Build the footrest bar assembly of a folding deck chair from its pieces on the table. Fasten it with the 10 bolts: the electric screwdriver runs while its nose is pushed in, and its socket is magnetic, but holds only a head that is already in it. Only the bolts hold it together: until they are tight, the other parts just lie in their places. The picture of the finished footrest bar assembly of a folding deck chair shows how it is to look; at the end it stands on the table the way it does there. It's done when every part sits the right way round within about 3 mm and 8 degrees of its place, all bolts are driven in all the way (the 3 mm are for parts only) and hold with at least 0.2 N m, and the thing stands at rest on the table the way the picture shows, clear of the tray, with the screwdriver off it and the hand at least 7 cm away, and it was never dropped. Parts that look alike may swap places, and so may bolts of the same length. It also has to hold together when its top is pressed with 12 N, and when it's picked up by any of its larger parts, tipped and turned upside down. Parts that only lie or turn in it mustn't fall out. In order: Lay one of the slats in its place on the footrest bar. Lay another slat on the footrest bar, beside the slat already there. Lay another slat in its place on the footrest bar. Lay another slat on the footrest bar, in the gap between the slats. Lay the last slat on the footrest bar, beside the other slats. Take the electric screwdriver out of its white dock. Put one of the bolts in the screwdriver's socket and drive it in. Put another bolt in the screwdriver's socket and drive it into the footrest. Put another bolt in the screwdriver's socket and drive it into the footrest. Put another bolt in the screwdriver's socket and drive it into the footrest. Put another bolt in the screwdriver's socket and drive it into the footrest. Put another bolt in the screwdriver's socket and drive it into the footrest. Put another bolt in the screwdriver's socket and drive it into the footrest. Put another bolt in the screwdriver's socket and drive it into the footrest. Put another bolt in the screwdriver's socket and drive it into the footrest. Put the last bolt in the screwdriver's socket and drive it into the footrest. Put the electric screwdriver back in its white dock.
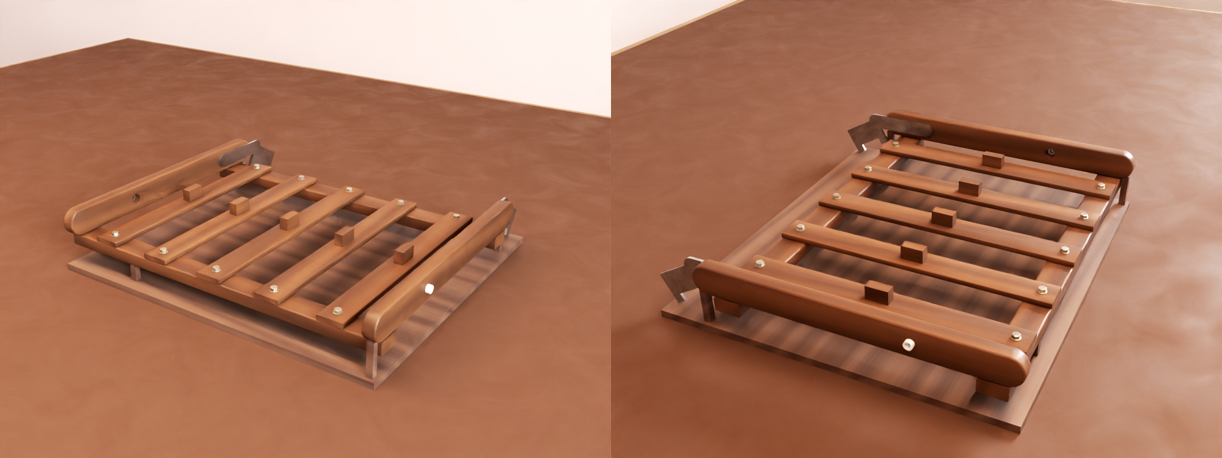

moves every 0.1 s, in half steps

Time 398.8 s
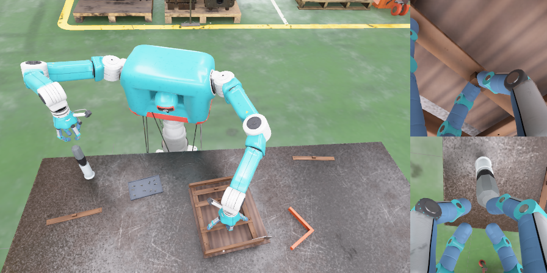C549 R376711426500600500447500415026t500480623i520500623m500520623r480500623e332677481 L534766361500600500476500597000t500507621i576500622m500495621r417500619e560692426

hold
hold
hold
hold
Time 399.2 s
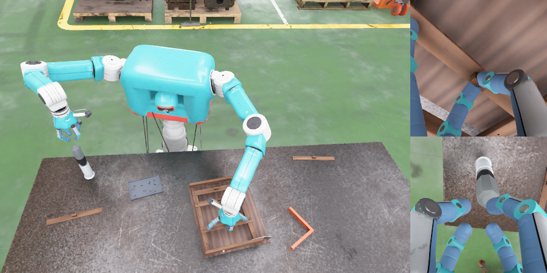C549 R376711426500600500447500415026t500480623i520500623m500520623r480500623e332677481 L534766361500600500476500597000t500507621i576500622m500495621r417500619e560692426

hold
hold
hold
hold
